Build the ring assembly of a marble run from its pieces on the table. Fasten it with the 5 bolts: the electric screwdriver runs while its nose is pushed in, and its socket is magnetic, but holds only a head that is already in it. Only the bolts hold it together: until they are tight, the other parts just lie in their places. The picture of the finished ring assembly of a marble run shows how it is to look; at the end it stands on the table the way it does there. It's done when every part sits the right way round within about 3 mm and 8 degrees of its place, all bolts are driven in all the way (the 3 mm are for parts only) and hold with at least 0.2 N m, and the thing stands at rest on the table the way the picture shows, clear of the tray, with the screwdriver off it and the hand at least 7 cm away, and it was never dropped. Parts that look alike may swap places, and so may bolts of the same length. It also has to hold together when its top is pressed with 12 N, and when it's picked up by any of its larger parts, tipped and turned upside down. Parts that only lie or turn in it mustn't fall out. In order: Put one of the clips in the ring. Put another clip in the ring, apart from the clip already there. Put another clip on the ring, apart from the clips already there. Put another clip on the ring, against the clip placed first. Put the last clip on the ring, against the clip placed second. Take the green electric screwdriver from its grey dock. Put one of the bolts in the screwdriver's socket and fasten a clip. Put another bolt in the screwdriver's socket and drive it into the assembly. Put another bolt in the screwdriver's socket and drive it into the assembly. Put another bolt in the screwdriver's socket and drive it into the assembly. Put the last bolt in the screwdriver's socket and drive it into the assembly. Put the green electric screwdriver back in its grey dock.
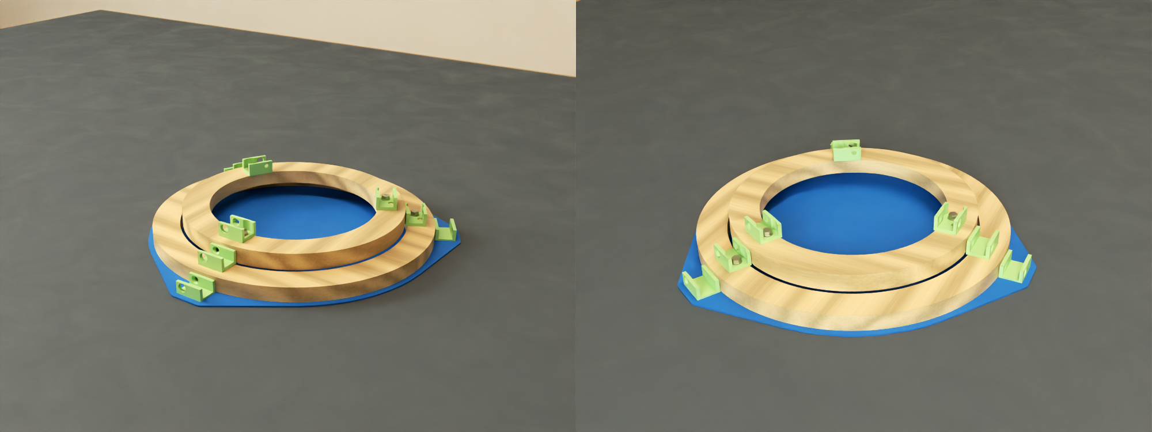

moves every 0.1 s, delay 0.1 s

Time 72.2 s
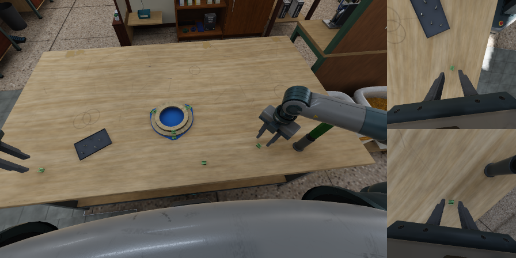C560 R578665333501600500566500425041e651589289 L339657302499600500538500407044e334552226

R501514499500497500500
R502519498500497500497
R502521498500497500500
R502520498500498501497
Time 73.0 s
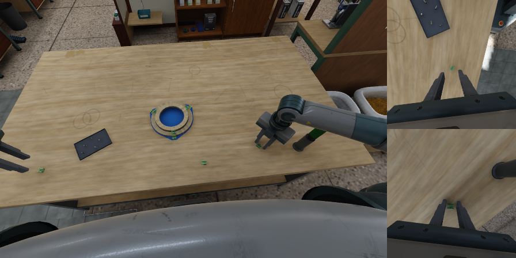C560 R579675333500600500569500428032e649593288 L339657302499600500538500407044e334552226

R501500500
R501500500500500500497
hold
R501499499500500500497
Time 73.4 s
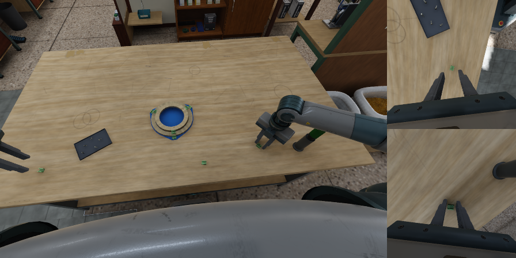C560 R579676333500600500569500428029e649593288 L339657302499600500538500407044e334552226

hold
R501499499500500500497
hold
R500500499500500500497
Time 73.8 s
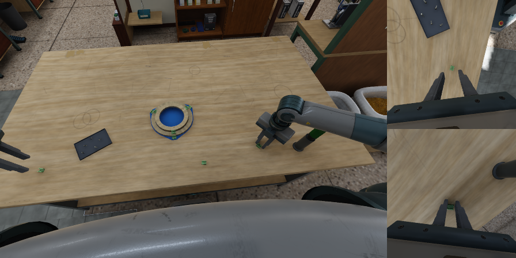C560 R579675333500600500569500428023e649593288 L339657302499600500538500407044e334552226

hold
R500499499500500500497
hold
R501499500
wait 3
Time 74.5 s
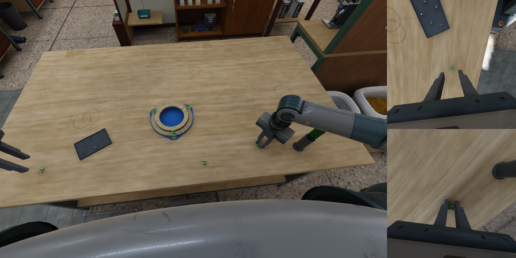C560 R579675333500600500569500428019e649593288 L339657302499600500538500407044e334552226

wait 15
R500499499501500500490
R500497499501500500490
R500493499500500500490
R500487499
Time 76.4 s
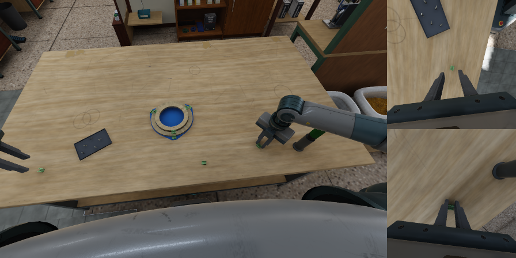C560 R579675333500600500569500428019e649592288 L339657302499600500538500407044e334552226

R499481500
R497476502
R493472505
R484474510
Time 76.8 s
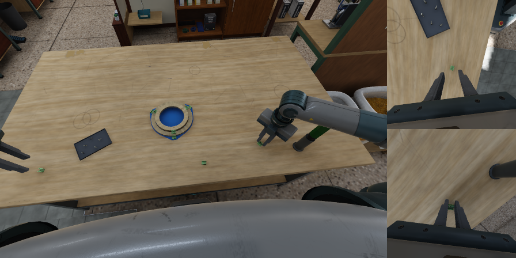C560 R577666334500600500569500428019e650590289 L339657302499600500538500407044e334552226

R473479514500501500500
R461486520
R451493524500502500500
R446497526
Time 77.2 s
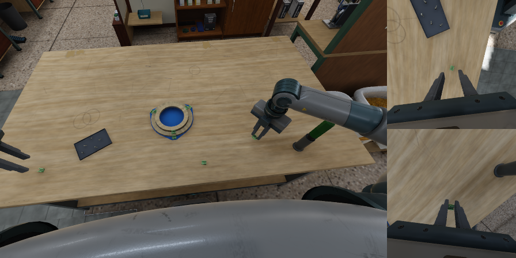C560 R566662339500600500568500427019e641596299 L339657302499600500538500407044e334552226

R444499527501502500500
R444499528
R444499529
R443500530501501500500
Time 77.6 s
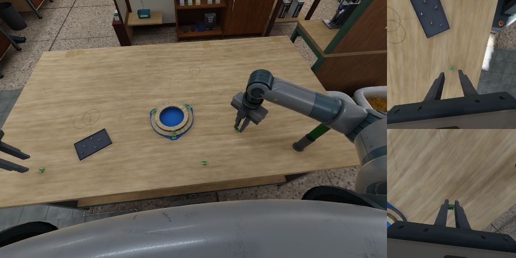C560 R548662349500600500567500426019e624604313 L339657302499600500538500407044e335552225

R443500531501502500500
R441501531
R440501531501502500500
R439500532
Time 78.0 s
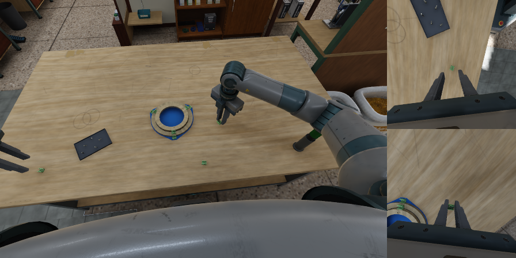C560 R528663359501600500565500424019e605607324 L339657302499600500538500407044e335552225

R440499532501502501500
R443499532
R445500531501502501500e440498520
R449503528
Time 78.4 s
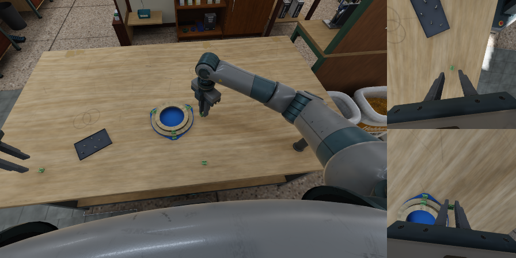C560 R509663370500600500564500423019e585607333 L340657302499600500538500407044e335552225

R453504524
R464506518502501500500
R474507513
R486507507
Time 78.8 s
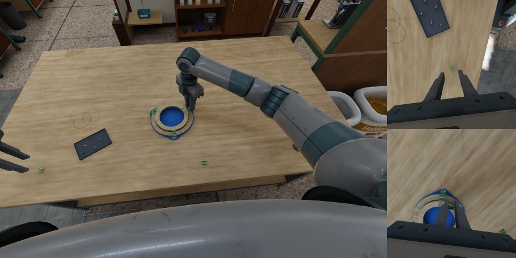C560 R495665377501600500563500422019e570605336 L340657302499600500538500407044e335552225

R493505504
R499503502
hold
hold
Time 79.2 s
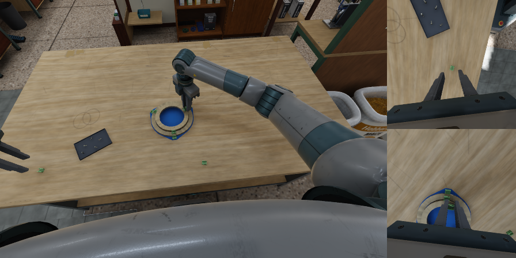C560 R493667378500600501563501422019e568606336 L340657302499600500538500407044e335552225

hold
R501499499
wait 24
R498500501500499500500
R496500503500497500500
R493501505
R492500506
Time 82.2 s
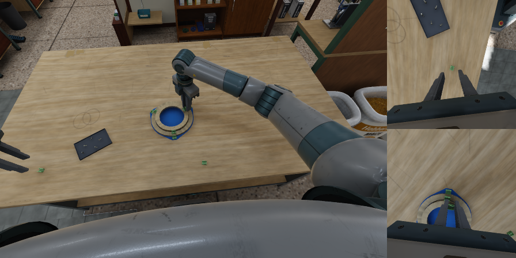C560 R492667379500600501564500423019e566605337 L340657302499600500538500407044e335552225

R493501506
R496501505
R499502503
R500502501
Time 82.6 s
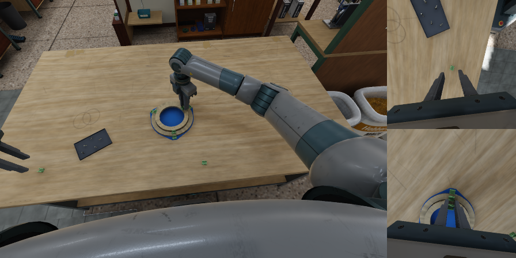C560 R490668381501600501565500424019e564604337 L340657302499600500538500407044e335552225

R500502500
R500502499
hold
R501501498
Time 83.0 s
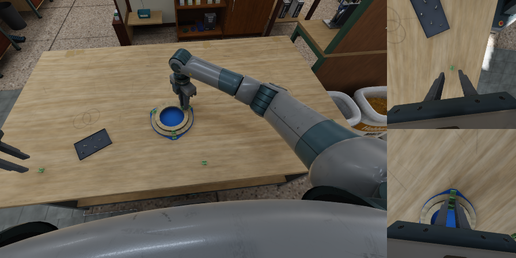C560 R490669381500600501565500424019e563605337 L340657302499600500538500407044e335552225

hold
R501501499
R501501499
hold
R501501499
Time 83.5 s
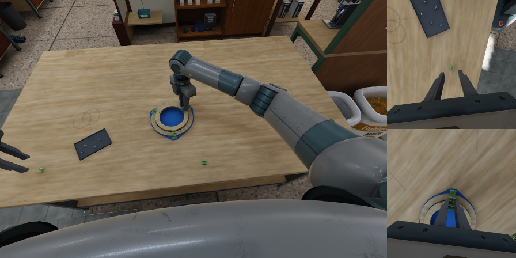C560 R490669381500600501565500424019e563605337 L340657302499600500538500407044e335552225

R502501499
R501501499
hold
R500501499
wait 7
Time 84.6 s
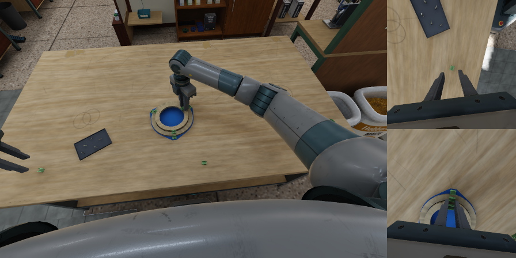C560 R490669381501600501565500424019e563605337 L340657302499600500538500407044e335552225

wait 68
R500501499500500501515 L501499499500500500497
R500501499500500501509 L501500499500497500500
R501500500 L501502499500493500497
R502497500500500500500 L501505500500483500500
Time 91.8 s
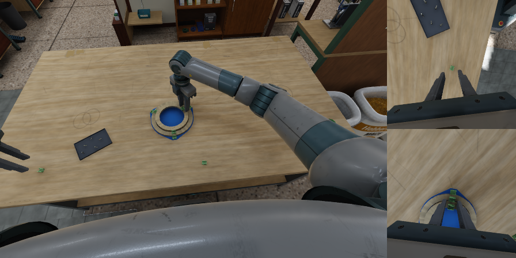C560 R490670381500600501565501424028e563605337 L340657302500600500539500408038e335552225

R502496499 L501510501500473500497
R502492499 L501514503500462500500
R502487499500500500506 L500517504500454500500
R505479496500501501500 L501519504500450500500
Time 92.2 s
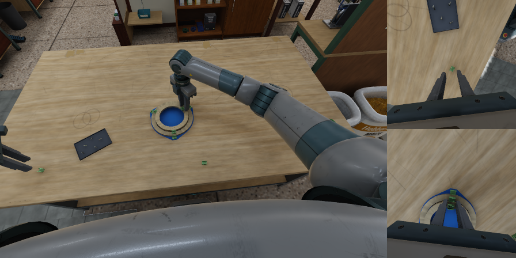C560 R490668381500600501565500424034e564604337 L340661303500600499572500430035e335555227

R509472491500501502500e513497501 L501520503500449500497
R518467483499503503500 L502521501500454500500
R528464476499504505500 L502521501500462500500
R536464471499506507500e554491497 L502520501501473500500
